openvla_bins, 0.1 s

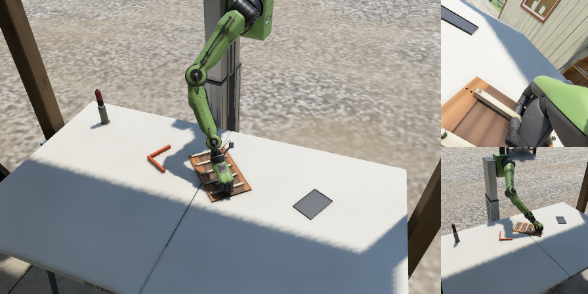R 29 190 1611, 3 81 59, 36 54 -76, 0, tips 18 37 106, 19 54 108, 6 45 65, -10 42 57. Base. Camera 1197, -1 -76 -65

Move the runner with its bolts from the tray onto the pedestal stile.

128 128 128 128 128 128 9 128 126 128 127 130 128 128 128 129 128 128 128 128 128 128
